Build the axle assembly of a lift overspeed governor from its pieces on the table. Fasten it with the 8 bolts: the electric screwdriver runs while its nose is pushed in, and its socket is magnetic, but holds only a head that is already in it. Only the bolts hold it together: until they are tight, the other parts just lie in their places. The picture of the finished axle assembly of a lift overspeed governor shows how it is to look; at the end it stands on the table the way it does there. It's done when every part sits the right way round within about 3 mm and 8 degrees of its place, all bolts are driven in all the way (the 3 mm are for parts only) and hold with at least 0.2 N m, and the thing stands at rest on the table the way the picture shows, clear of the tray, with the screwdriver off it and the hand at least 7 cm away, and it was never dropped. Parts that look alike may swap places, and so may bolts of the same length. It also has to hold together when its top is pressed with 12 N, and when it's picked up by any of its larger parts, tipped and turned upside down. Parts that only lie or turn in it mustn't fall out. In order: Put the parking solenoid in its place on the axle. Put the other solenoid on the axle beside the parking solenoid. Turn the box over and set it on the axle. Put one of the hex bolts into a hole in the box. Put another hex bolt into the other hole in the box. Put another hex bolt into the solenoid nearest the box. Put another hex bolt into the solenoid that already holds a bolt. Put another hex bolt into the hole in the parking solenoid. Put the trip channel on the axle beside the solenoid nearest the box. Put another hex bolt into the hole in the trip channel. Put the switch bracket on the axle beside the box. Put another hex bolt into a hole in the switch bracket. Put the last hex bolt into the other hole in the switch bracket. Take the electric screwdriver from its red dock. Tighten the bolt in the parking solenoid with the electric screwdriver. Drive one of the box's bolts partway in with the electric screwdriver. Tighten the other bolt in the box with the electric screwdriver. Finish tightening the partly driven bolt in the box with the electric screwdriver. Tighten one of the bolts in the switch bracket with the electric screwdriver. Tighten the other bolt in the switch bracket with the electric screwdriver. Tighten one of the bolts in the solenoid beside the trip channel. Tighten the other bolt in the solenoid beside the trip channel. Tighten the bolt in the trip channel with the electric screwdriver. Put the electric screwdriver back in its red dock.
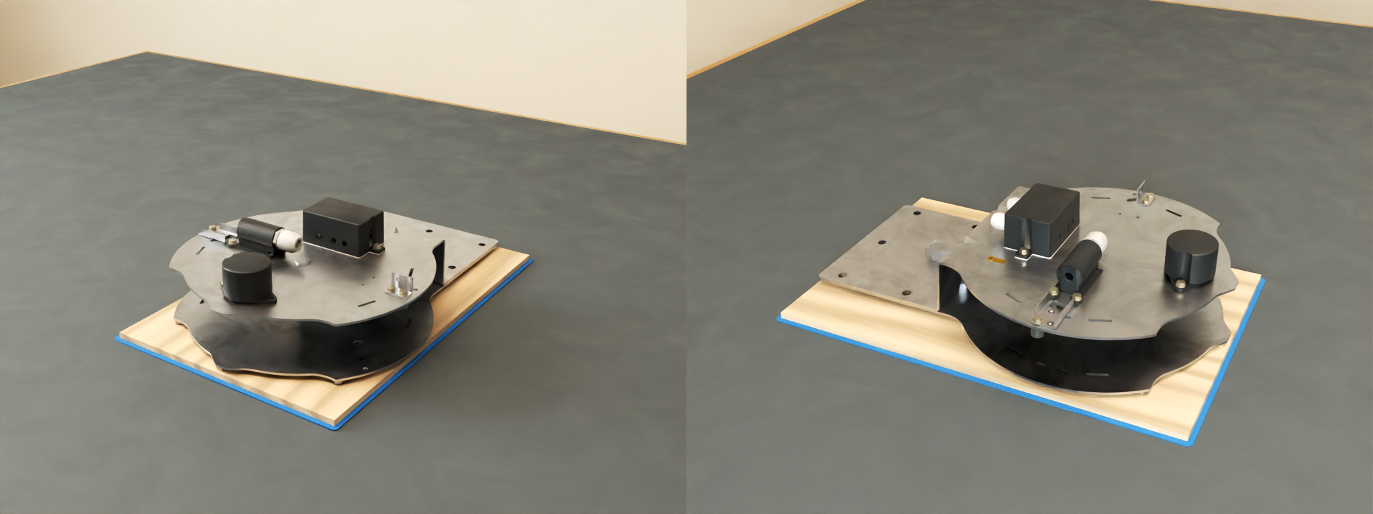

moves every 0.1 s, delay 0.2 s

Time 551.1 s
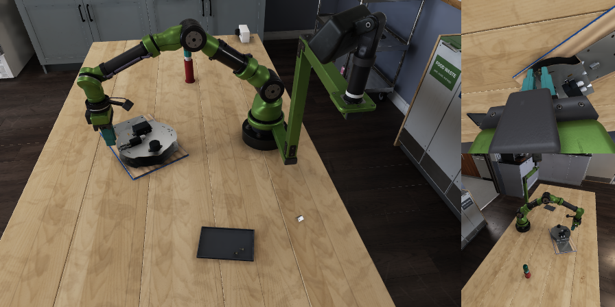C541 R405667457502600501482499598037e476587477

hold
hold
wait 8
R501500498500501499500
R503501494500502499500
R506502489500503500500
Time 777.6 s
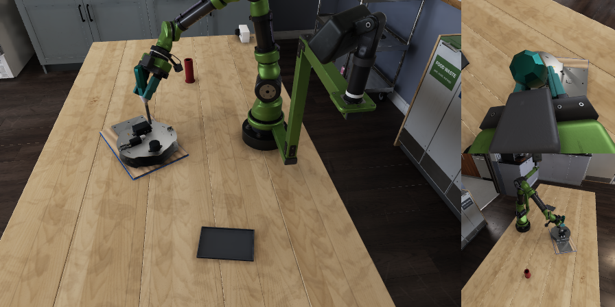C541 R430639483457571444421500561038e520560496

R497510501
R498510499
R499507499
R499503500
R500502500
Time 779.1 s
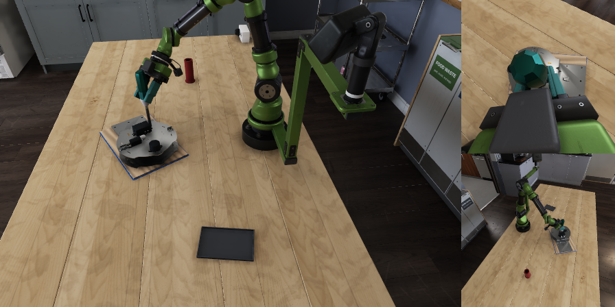C541 R429644484456571444421499561038e516560497

hold
hold
hold
hold
R500501499
R500498500
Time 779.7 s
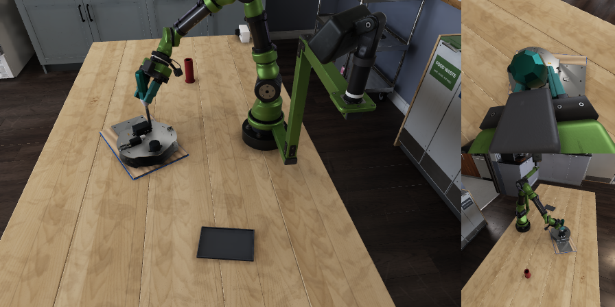C541 R429644484457571444421499561038e516560497

R500497500
R500497499
hold
hold
R500501500
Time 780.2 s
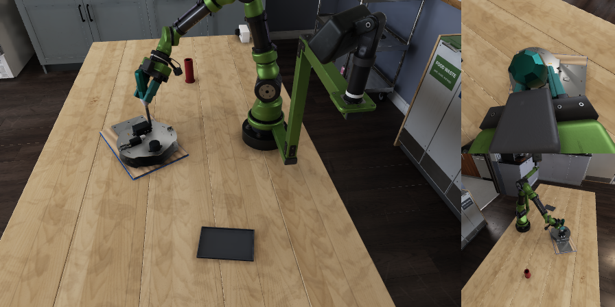C541 R429644484457571444421500561038e516560497

R500502500
R500502500
R501502500
hold
R501503500
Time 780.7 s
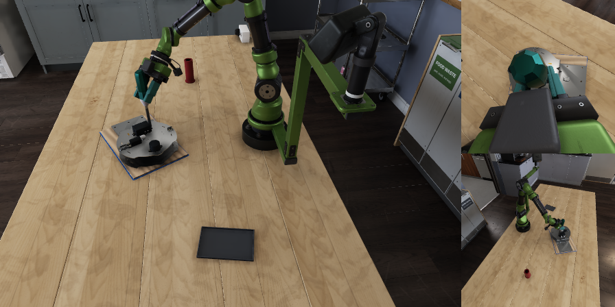C541 R429644484457571444421500561038e516560497

hold
R501503500
R501504500
hold
hold
R501504500
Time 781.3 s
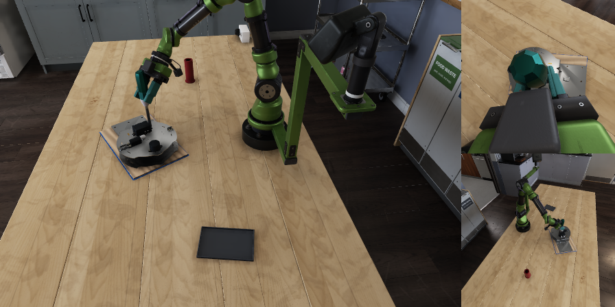C541 R429645484457571444421500561038e516560497

hold
hold
hold
R501504500
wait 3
R501504500
hold
R501502500
R500501500
hold
hold
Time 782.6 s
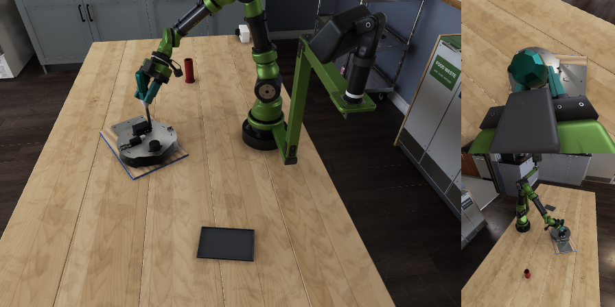C541 R429645484456570444421500561038e516560497

hold
hold
hold
hold
hold
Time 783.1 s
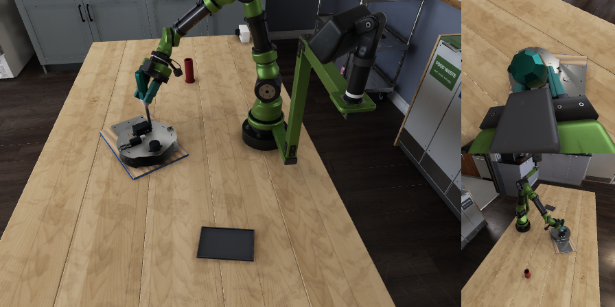C541 R429645484457571444421500561038e516561497

hold
hold
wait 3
R501502499
R502503499
hold
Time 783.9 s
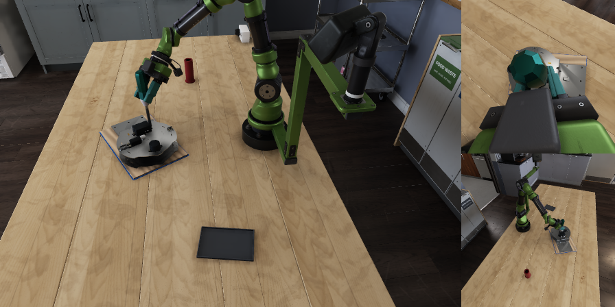C541 R429645484457571444421500561038e516560497

hold
R501504499
hold
hold
hold
R502504499
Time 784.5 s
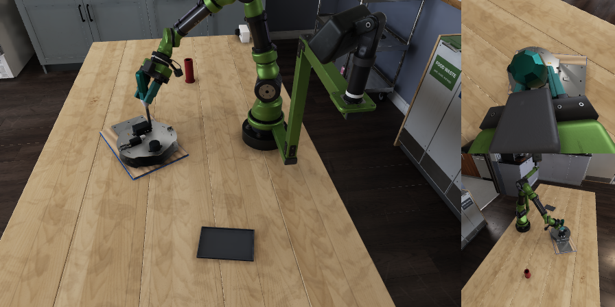C541 R429645484456571444421499561038e516560497

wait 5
R501503499
R501502499
R501501499
hold
hold
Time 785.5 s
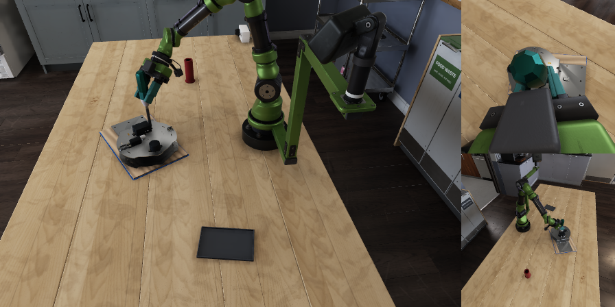C541 R429645484456571444421499561038e516560497

R501502499
hold
hold
Re499501505
hold
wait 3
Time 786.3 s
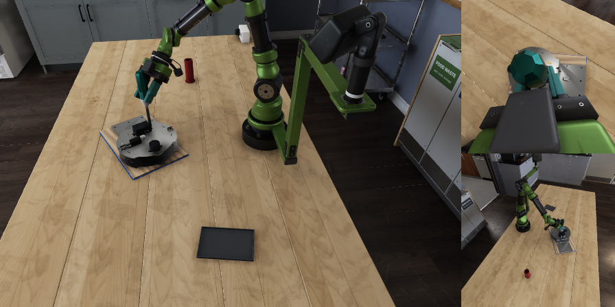C541 R429644484456571444421499561038e516560498

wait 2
R501501500
R500498500
R500497502498500499500
R500497506494500500500
R501497510491500501500
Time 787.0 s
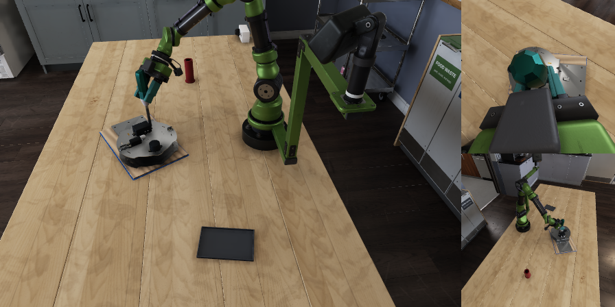C541 R429644484457570444421501561038e516560498

R501497511490500501500
R501497510491500501500
R501498510492500501500
R500499508493500501500
R500501504
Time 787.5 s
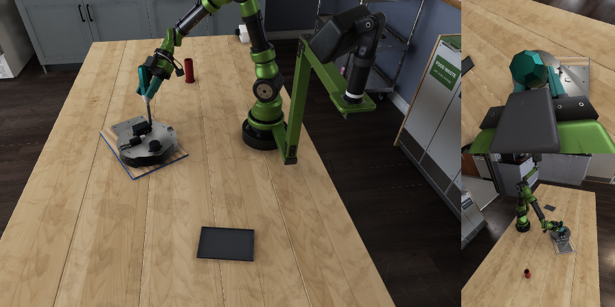C541 R430643490456559433421510560038e512562502

R500502500
R500502499
R500502499
R500502500
R501502500
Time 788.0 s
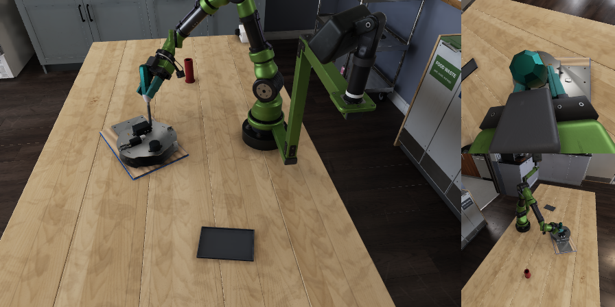C541 R430644490456557431421512560038e510563504

R501503499
hold
R501503499
hold
hold
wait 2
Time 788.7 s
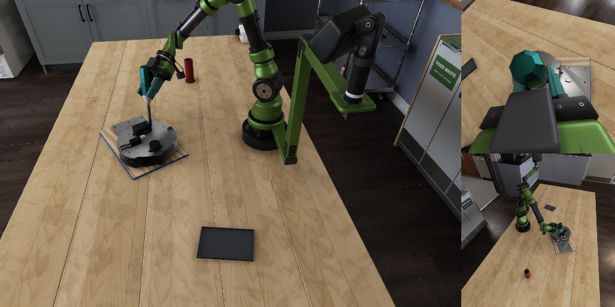C541 R430645490455556431421511560038e510563504

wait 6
R501503499
R501504498
hold
hold
R501504499
hold
hold
hold
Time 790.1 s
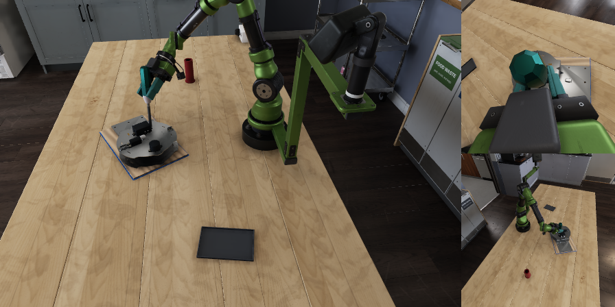C541 R430645490455556431421511560038e510563504

hold
R501503499
hold
hold
hold
R501502499
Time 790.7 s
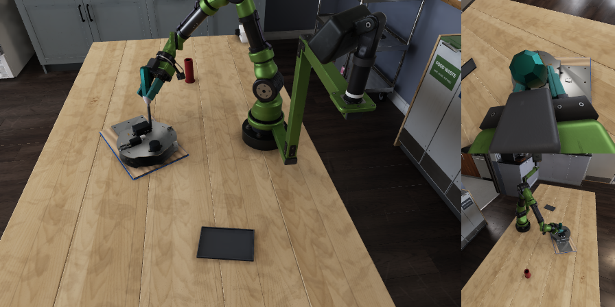C541 R430645490455556431421511560038e509563504

R501501499
R501500500
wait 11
R500500499
R500498499
R500497498502500499500
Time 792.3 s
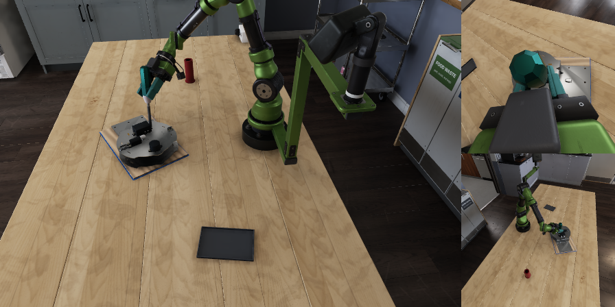C541 R430645490455556431421511560038e510563504

R499497497503500499500
R499497496504500500500
R499498496504500500500
R499498496504500500500
R499498495504500500500
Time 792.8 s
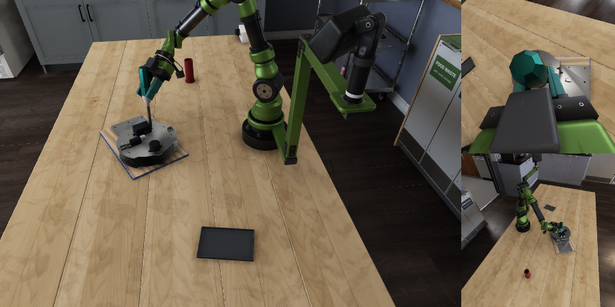C541 R430644489456561434421509560038e512562502

R500499495504500499500
R500499496504500499500
R500498496504500500500
R499498496504500500500
R499499495504500500500
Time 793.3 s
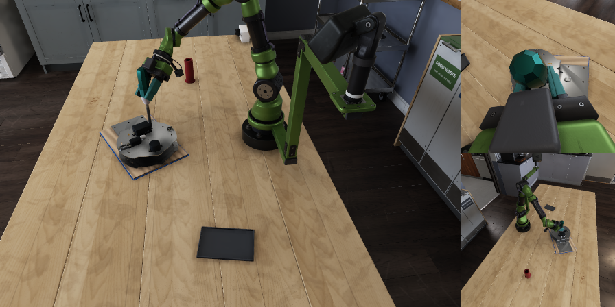C541 R429644486457566439421505561038e514561499

R500499495503500500500
R500499496503500500500
R500500497503500500500
R500502499
R501504500
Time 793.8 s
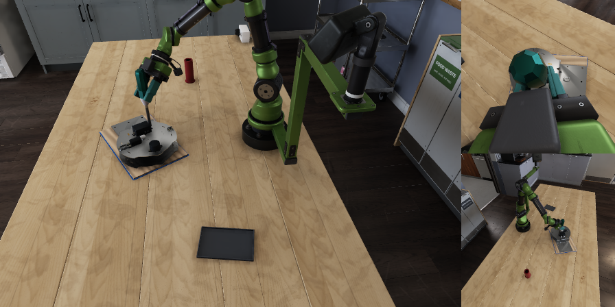C541 R429644484457571444421500561038e516560498

R501503501
hold
R500501500500500499500
R500501500
hold
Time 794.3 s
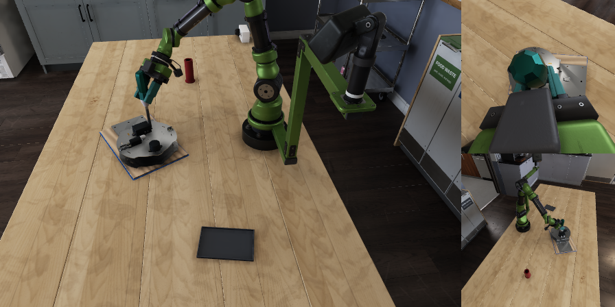C541 R429645484457571444421500561038e516560498

hold
hold
hold
hold
hold
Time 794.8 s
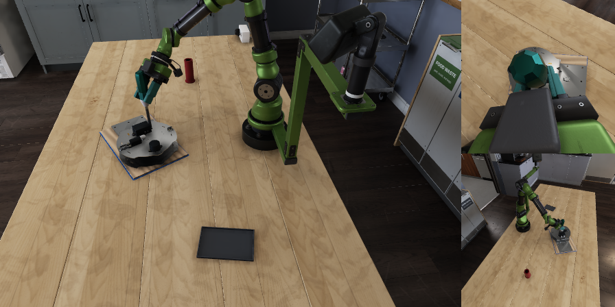C541 R429645484457571444421500561038e516561498

hold
R501500500
R500498500
R499496500
R498496500
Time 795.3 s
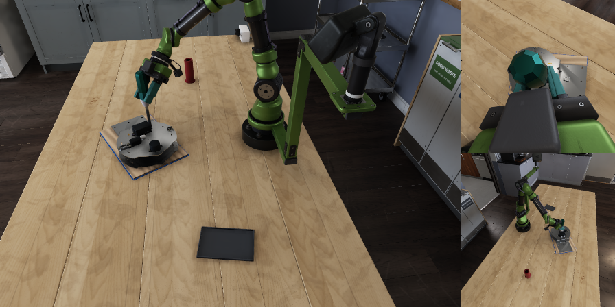C541 R429645484457571444421500561038e516560498

hold
hold
R499500500
R500501500
R500501500
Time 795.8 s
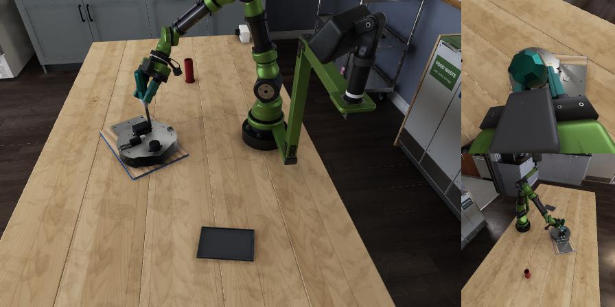C541 R429644484457571444421500561038e516561498

R500501500
R501501500
hold
R501502500
hold
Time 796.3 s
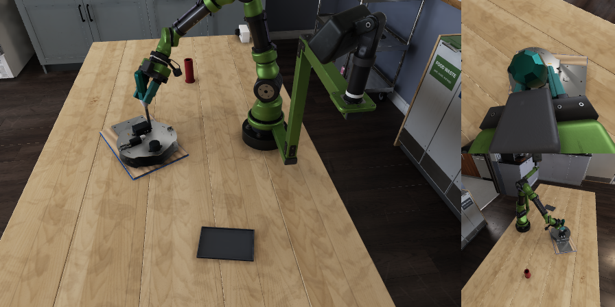C541 R429645484457571444421500561038e516561498

R501503500
hold
R501503500
hold
R501504500
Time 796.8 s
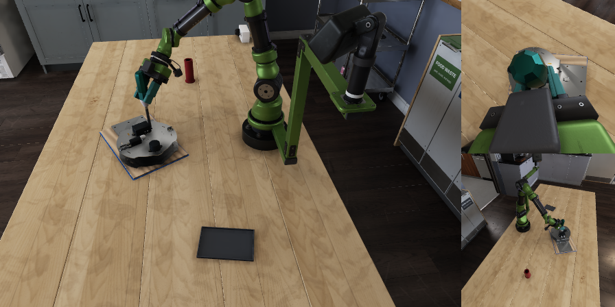C541 R429645484457571444421500561038e516561498

hold
hold
hold
hold
R500503500
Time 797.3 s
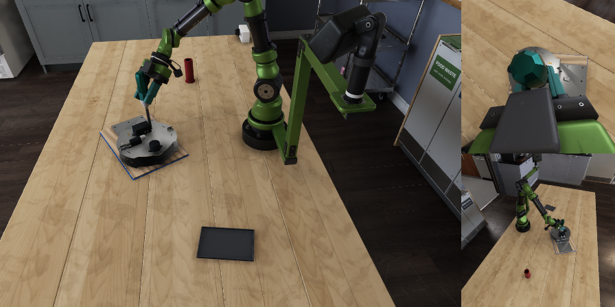C541 R429645484457571444421500561038e516561498

hold
hold
hold
R500501500
R500500500
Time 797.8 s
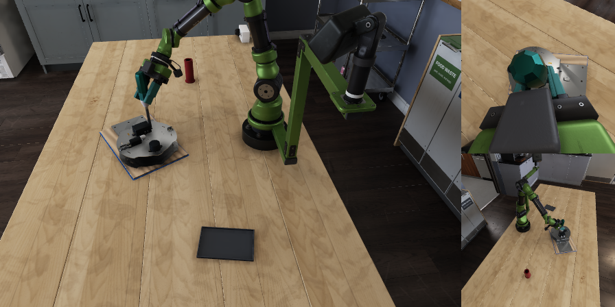C541 R429645484457571444421500561038e515561498

R500500500
hold
hold
hold
hold
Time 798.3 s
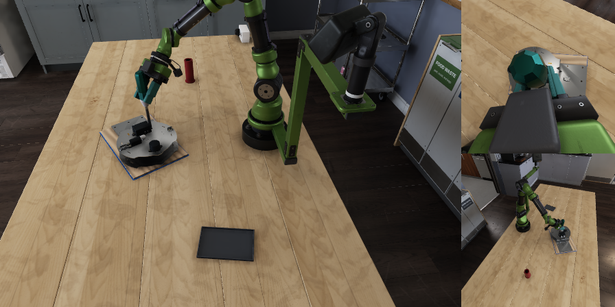C541 R429645484457571444421500561038e516561498

hold
hold
hold
hold
hold
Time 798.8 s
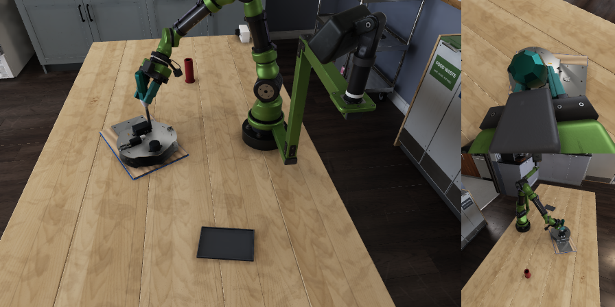C541 R429645484457571444421500561038e516561498

hold
hold
hold
R501502500
R501503500
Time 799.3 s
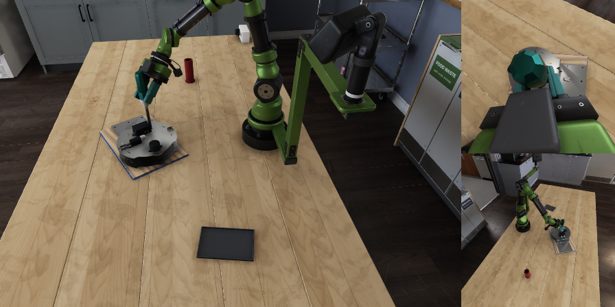C541 R429645484457571444421500561038e516561498

R501504500
hold
R501504500
hold
R500504500
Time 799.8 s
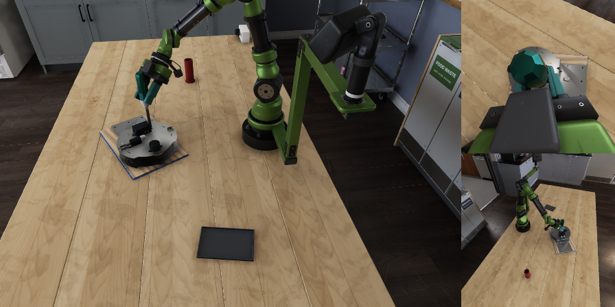C541 R429645484457571444421500561038e515561498

hold
hold
hold
hold
hold
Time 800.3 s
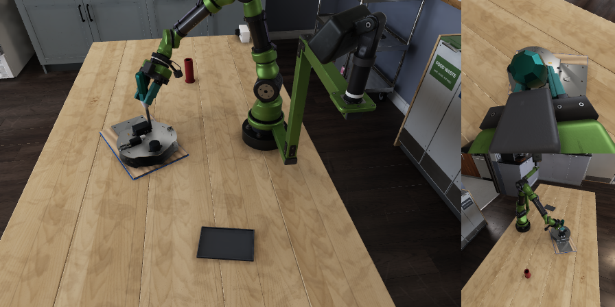C541 R429646484457571444421500561038e515561498

hold
hold
R501503500
hold
hold
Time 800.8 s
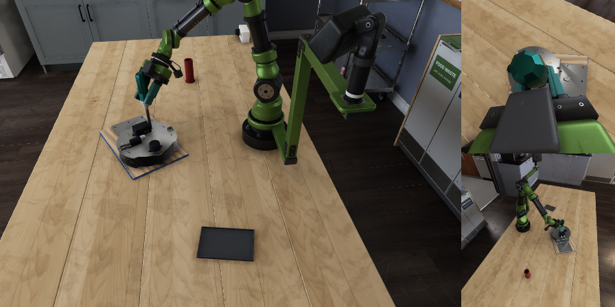C541 R429646484457571444421500561038e515561498

hold
R500501500
R500499500
hold
R501500500
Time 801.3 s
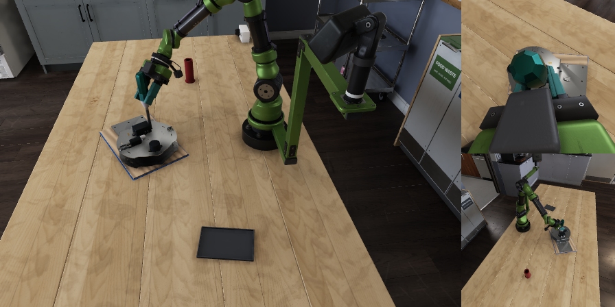C541 R429646484457571444421500561038e515561498

hold
hold
hold
hold
hold
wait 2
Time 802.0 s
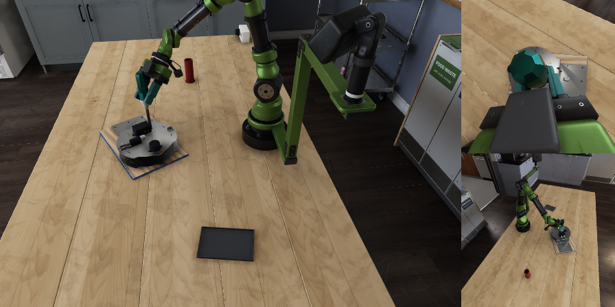C541 R429645484457571444421500561038e516561498

hold
hold
hold
hold
R500499500
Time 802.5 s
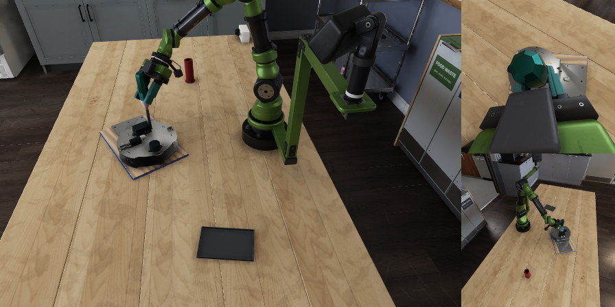C541 R429645484457571444421500561038e516561498

R500493500
R501486501
R501483502
R500484500
R497489498
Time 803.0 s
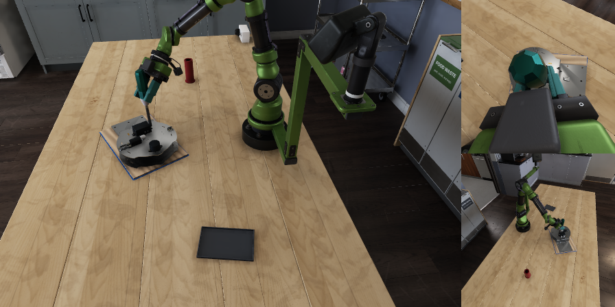C541 R430642484457571444421500561038e518560497

R493494495
R486497490
R480498486
R477499483
R477499483
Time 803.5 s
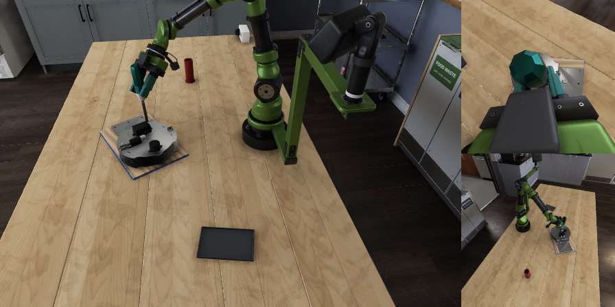C541 R424638480457571444421500561038e515561497

R481500487
R487502492
R494505496
R499508499
R501510501
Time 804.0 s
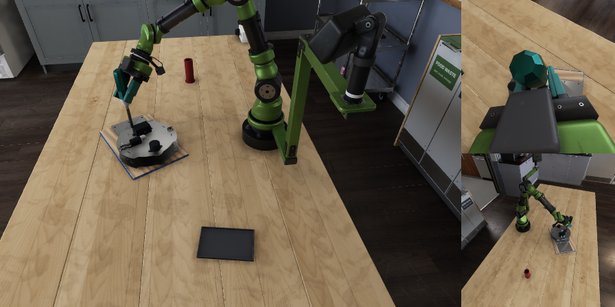C541 R415639474457571444421500561038e508563497

R502510501
R502507501
R501503501
R500502501
R500502500
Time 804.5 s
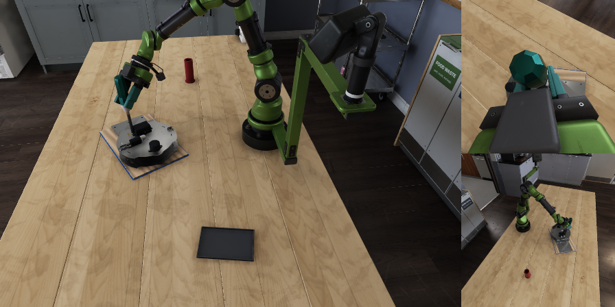C541 R416644474457571444421500561038e507563497

R501502500
R502503500
hold
R501503500
hold
